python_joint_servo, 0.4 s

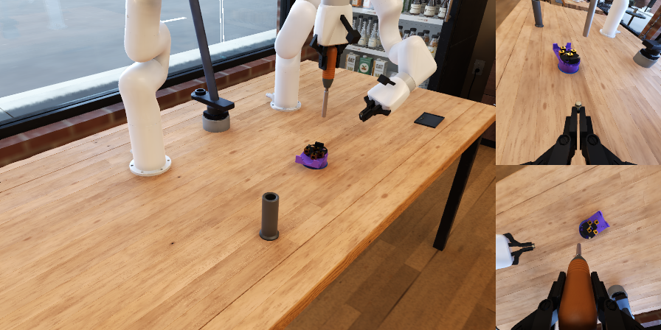R joints 34 11 20 90 -4 79 76, 395 86 312, 1 0 -100, -37 -93 0, 34. L joints -35 25 21 121 39 79 -133, 449 263 105, -29 -81 -50, -95 22 20, 3. Camera 1011 -902 645, -59 62 -51, 73 69 0
right.servo_j([0.585, 0.198, 0.353, 1.572, -0.076, 1.379, 1.318])
right.gripper.move(0.034)
left.servo_j([-0.605, 0.433, 0.364, 2.108, 0.686, 1.379, -2.319])
left.gripper.move(0.003)

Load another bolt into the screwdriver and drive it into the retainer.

right.servo_j([0.670, 0.404, 0.365, 1.257, -0.147, 1.500, 1.382])
right.gripper.move(0.000)
left.servo_j([-0.605, 0.522, 0.474, 2.177, 0.862, 1.416, -2.550])
left.gripper.move(0.000)
